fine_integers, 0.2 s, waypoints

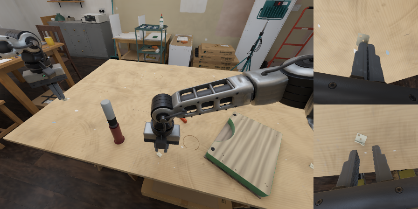R 353 4 67, 0 -1 -100, -4 -100 1, 22. L 497 437 181, 0 0 -100, -68 73 0, 1. Base. Head 4 42. Camera 123 6 494, 74 5 -67, 7 -100 0
35271,432,6709,31352,-614,27,2238,49685,43694,18063,-11466,29238,-19,76,0,0,0,692,7322

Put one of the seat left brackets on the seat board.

35064,535,6241,31046,4416,43,2038,49692,43691,17992,-11370,29257,-43,20,-1,-3,2,669,7327
